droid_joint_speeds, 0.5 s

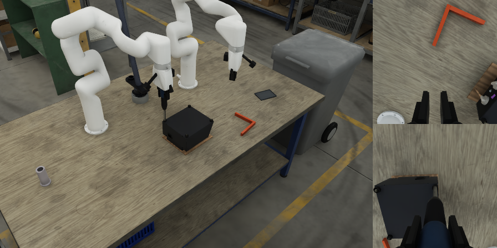R joints 7 -21 27 127 9 71 120, 362 -91 278, 1 0 -100, -100 0 -1, 34. L joints 7 -19 -3 131 -1 67 33, 440 308 259, 2 -1 -100, 49 -87 1, 14. Camera 1377 -847 1172, -57 50 -65, 66 75 1

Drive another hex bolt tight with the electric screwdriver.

[0.00, -0.01, 0.00, -0.02, 0.00, 0.02, 0.00, 1.00, 0.00, 0.00, 0.00, 0.00, 0.00, 0.00, 0.00, 0.84]
